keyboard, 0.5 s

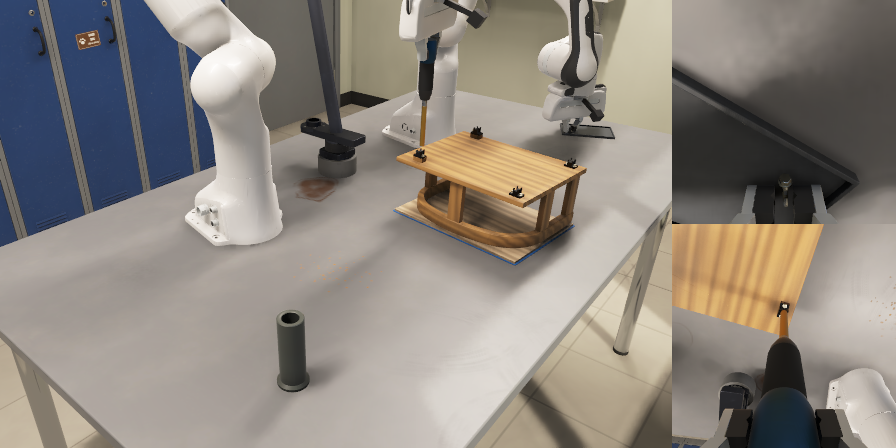R 178 259 1184, 3 100 -2, -50 0 -87, 34. L 706 605 1729, 0 100 0, -94 0 -34, 10. Camera 620, 0 47 88, 100 0 0

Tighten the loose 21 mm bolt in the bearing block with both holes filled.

R> a9 f10 w10 x34
